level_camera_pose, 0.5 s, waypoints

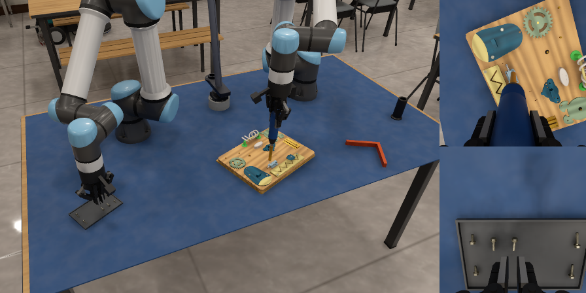R -387 870 815, -5 100 5, -65 0 -76, 8. L 192 694 1012, 0 100 0, -36 0 93, 32. Camera 925, 0 63 78, 100 -1 0
R403718454495600505435500424008 L548673503500600500464500593032

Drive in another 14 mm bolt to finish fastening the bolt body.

R403719453494600505435500424009 L548673503500600500464500593000
